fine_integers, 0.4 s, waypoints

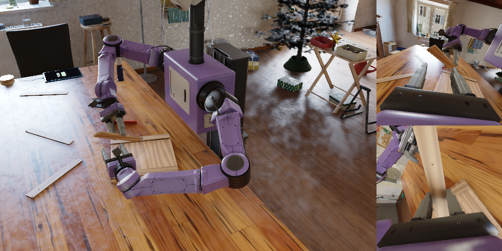R 409 17 187, 4 78 -62, 70 -46 -54, 36. L 470 160 217, 0 -100 1, -100 0 0, 58. Base. Camera 701 1264 987, -37 -77 -52, -90 44 0
40941,1659,18728,-21183,-8447,-4582,3557,46984,15971,21706,12052,-12023,12123,5757,0,0,0

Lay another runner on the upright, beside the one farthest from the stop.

38100,2674,15576,-25288,-5007,-2011,2559,46975,15987,21762,12041,-12035,12115,5757,12,0,2
